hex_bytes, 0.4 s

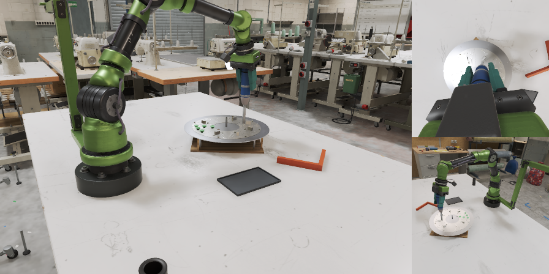R 150 203 1070, 17 96 21, 77 1 -64, 37. Camera 401, 0 35 94, 100 -1 0

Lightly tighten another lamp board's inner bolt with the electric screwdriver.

7F77F080A7E88027FAFEA
